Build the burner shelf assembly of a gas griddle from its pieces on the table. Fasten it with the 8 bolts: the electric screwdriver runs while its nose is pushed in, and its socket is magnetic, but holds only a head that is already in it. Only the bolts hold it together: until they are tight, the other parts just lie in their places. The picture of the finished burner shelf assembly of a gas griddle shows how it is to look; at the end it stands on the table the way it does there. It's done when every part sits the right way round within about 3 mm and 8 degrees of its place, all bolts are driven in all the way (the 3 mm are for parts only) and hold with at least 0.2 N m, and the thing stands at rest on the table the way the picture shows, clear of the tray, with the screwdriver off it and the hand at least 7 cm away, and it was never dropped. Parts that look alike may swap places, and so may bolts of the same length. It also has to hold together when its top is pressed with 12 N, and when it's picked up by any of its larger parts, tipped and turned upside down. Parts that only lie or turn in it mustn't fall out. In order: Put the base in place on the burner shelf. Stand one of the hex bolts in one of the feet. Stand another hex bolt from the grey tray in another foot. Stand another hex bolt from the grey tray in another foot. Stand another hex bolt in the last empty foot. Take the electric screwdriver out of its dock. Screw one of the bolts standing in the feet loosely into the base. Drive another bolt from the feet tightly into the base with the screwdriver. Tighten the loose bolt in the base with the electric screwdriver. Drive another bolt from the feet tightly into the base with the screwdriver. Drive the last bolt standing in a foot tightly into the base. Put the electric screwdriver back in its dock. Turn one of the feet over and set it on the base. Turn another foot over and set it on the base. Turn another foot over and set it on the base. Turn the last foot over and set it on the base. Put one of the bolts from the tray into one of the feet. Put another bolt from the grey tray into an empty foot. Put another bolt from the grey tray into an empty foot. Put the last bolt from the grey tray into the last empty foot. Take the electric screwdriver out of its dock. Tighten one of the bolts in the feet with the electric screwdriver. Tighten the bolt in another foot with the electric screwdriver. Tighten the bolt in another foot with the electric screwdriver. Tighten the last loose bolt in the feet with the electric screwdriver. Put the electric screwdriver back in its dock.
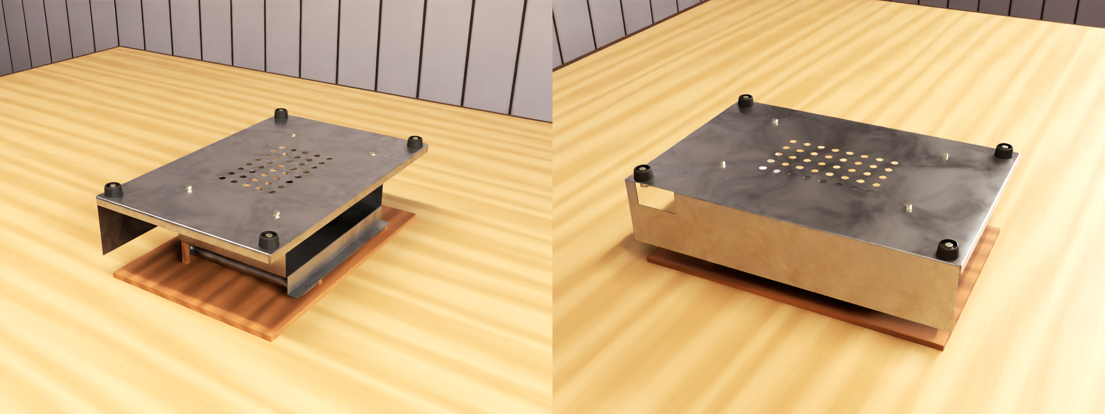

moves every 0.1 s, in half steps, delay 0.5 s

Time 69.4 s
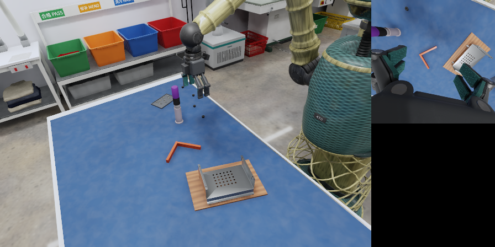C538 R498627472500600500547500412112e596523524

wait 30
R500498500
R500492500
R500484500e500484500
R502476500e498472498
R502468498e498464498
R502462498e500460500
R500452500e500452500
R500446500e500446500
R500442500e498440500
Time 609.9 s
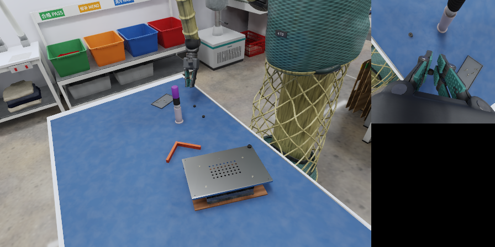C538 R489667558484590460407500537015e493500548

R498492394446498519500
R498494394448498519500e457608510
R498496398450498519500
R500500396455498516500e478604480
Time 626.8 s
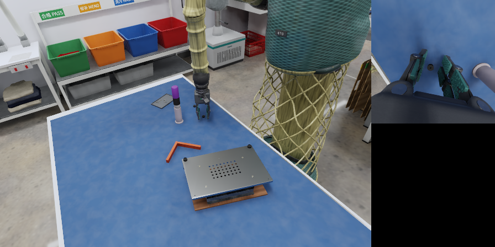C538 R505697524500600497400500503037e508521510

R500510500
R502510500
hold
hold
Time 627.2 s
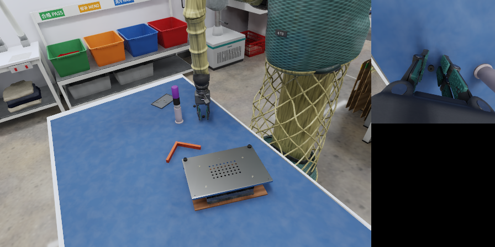C538 R506699524500600497400500503030e508522509

R500500500500500500470
hold
hold
hold
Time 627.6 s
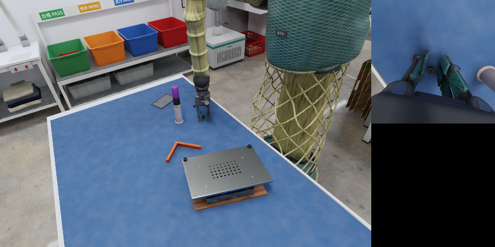C538 R506701524500600497400500503030e508524508

hold
hold
hold
hold
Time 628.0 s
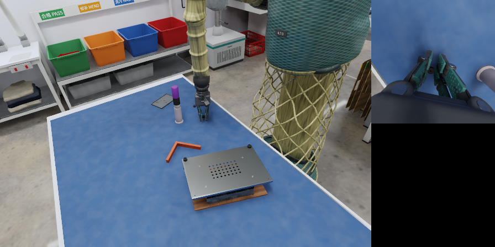C538 R506701524500600497400500503016e508525508

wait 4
R500496502492500501500
R500492504484500500500
R500488504476500500500
R499488506470500501500
R501490506466500501500
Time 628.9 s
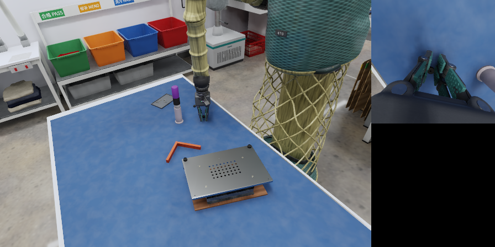C538 R506701524500600497400500503016e508525508

R501492506464500500500
R501494508464500502500
R501494508462500502500
R501496508462500500500
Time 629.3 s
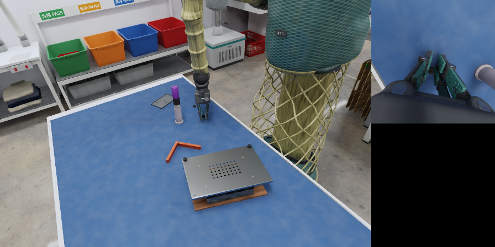C538 R506699525499599484400500503016e504524512

R499498508462500500500
R501500508462500502500
R501498508462500502500
R501498508462500502500
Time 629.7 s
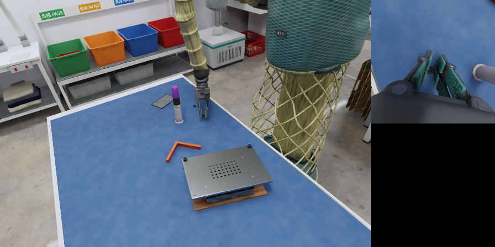C538 R506698526499591458400500503016e493528523

R501500508462500500500
R501502508462500500500
R499502508462498502500
R501502508462500502500
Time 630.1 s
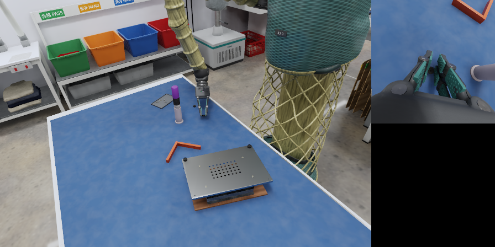C538 R506697528498576435400500503016e480538540

R501504508462500502500
R501504508466500501500
R501504508470500499500
R501504506480500500500
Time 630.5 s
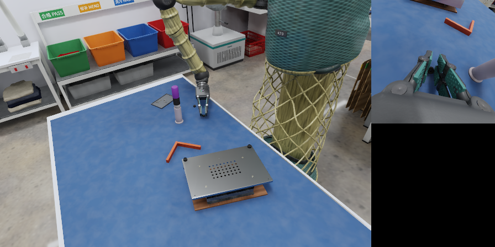C538 R506697529497555417400500503016e470551558

R500504504490500501514
R502500500496500500512
hold
hold
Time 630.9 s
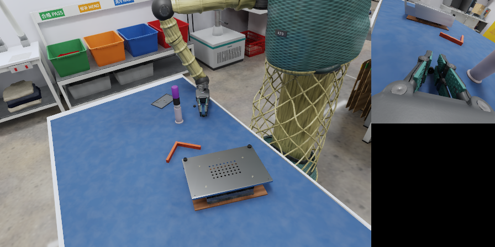C538 R506697531497531405400500503016e465566573

hold
hold
hold
hold
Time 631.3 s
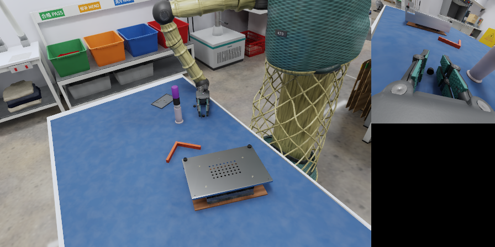C538 R506698532497524403400500503027e464573577

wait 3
R500500498
R500500496510500501500e504480478
R501498492524500500500
R503496488532500499500
R501498490534500499500
R499498492534500499500
R501498492534500499500e526434433
